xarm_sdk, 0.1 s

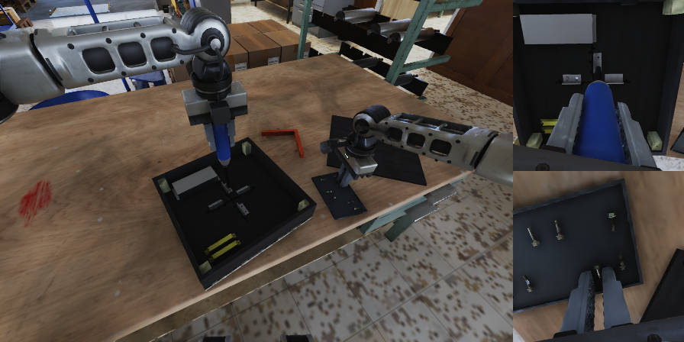R 517 -262 775, 0 0 -100, 98 22 0, 10. L 485 71 955, 0 0 -100, 34 -94 0, 31. Base. Head -1 48. Camera 118 -1 1268, 67 -1 -75, -1 -100 0
right.set_servo_cartesian([517.4, -262.2, 775.0, 179.8, -0.1, 102.5])
right.set_gripper_position(75)
left.set_servo_cartesian([484.7, 70.5, 954.7, 180.0, -0.1, 19.6])
left.set_gripper_position(242)
base.move(0.0, 0.0, 0.0)
head.move(-0.8, 48.2)

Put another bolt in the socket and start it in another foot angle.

right.set_servo_cartesian([517.4, -262.2, 774.0, 179.8, -0.1, 102.5])
right.set_gripper_position(52)
left.set_servo_cartesian([484.6, 70.5, 951.4, 180.0, -0.1, 19.7])
left.set_gripper_position(4)
base.move(-0.1, 0.0, 0.0)
